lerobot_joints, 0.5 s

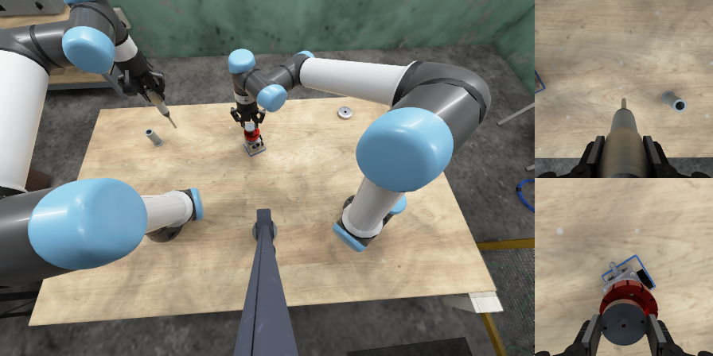R joints 39 15 100 115 90 -133, 421 37 174, 0 0 -100, -14 -99 0, 44. L joints -10 -18 107 90 90 -10, 438 352 333, 0 0 -100, 0 100 0, 37. Camera -103 -4 839, 38 -2 -92, -6 -100 0
{"right_j1.pos": 38.6, "right_j2.pos": 14.7, "right_j3.pos": 99.5, "right_j4.pos": 114.7, "right_j5.pos": 90.4, "right_j6.pos": -133.4, "right_grip.pos": 51, "left_j1.pos": -10.2, "left_j2.pos": -18.3, "left_j3.pos": 107.5, "left_j4.pos": 89.5, "left_j5.pos": 90.0, "left_j6.pos": -10.4, "left_grip.pos": 44}

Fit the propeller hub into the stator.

{"right_j1.pos": 38.5, "right_j2.pos": 14.1, "right_j3.pos": 101.2, "right_j4.pos": 115.9, "right_j5.pos": 90.5, "right_j6.pos": -136.6, "right_grip.pos": 45, "left_j1.pos": -10.1, "left_j2.pos": -18.3, "left_j3.pos": 107.3, "left_j4.pos": 89.4, "left_j5.pos": 90.1, "left_j6.pos": -10.3, "left_grip.pos": 33}
